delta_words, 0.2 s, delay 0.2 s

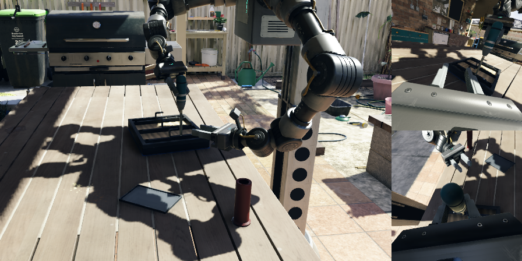R -47 331 1317, 44 65 -62, -82 0 -57, 36. L 19 412 1139, -85 2 53, 53 -1 85, 40. Base. Camera 543, 1 34 94, 100 -2 0

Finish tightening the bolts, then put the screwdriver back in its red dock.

R down 2 tipaway 0 close 9 L right 0 tipaway 0 B500500500
